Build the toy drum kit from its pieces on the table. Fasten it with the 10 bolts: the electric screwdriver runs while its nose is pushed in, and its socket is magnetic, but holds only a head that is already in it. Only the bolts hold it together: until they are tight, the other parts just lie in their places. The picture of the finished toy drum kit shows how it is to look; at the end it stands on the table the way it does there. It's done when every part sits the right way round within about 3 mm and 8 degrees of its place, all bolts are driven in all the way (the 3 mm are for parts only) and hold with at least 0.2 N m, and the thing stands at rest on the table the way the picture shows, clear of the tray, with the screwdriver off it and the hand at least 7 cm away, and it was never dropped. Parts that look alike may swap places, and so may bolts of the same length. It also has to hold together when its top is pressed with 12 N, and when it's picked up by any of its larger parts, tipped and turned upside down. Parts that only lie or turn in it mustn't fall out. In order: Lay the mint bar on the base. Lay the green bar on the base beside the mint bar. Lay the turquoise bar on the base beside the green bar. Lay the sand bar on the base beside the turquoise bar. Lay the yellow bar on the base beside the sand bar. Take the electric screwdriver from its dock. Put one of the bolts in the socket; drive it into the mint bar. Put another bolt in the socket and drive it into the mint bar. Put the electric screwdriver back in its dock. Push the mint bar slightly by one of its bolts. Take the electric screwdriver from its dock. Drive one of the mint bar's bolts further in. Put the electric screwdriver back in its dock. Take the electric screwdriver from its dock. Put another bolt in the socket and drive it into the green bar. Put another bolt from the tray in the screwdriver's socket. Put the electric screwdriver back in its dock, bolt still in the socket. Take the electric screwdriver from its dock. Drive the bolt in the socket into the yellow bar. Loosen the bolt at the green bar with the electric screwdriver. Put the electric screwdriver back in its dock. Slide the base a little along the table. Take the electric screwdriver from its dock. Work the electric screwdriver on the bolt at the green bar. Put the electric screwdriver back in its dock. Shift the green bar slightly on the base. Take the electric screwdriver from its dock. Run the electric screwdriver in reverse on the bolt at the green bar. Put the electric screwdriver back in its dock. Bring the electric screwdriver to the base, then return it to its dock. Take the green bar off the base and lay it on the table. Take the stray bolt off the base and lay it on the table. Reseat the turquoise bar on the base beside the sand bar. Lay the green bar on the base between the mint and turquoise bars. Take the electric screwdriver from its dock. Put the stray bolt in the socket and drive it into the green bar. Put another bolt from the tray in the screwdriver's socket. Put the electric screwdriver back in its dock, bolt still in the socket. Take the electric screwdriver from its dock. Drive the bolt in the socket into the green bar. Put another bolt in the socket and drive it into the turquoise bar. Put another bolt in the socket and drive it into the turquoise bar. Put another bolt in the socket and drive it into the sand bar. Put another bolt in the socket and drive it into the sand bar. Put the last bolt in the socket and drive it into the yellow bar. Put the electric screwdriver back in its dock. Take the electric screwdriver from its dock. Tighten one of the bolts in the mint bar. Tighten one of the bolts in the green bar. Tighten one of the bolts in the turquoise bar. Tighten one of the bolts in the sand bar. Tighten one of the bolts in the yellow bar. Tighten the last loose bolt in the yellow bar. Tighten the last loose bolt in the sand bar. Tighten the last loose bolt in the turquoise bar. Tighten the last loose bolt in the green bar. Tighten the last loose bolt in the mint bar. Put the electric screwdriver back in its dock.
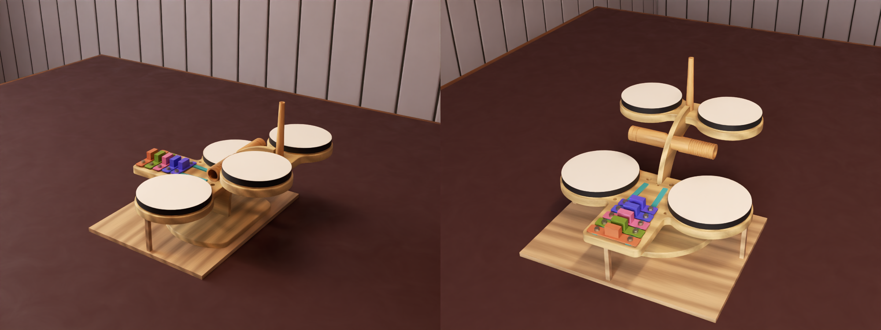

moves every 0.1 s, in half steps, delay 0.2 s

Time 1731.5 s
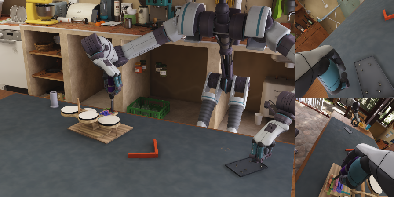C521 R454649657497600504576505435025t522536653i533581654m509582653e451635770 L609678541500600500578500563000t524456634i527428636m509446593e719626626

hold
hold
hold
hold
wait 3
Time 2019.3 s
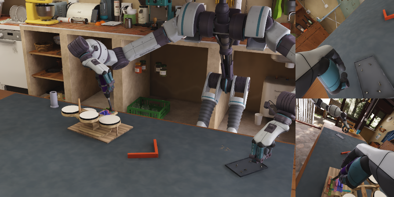C521 R446647659520598500569486429025t523537653i533580654m510583653e453638770 L609678541500600500578500562000t524456634i527428636m509446593e719626626

R500498500
hold
hold
hold
hold
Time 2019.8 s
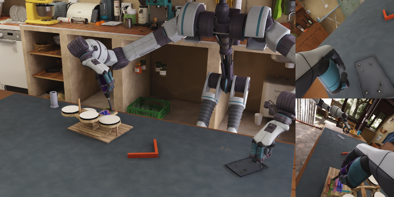C521 R446647659519598500570486430025t523537653i533580654m510583653e453638770 L609678541500600500578500562000t524456634i527428636m509446593e719626626

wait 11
R503494501498498501500
R505488504498498504500
R505480508497496507500
R505480508497496507500
R504484507
R502490503
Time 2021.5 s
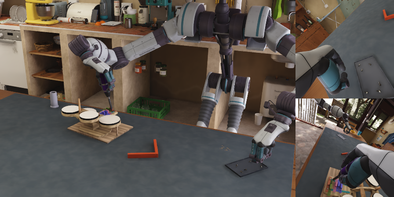C521 R447644660516599499572487432025t523537653i533580654m510583653e452636772 L609678540500600500578500562000t524456634i527428636m509446593e719626626

R501494502498500501500
R500496500
hold
hold
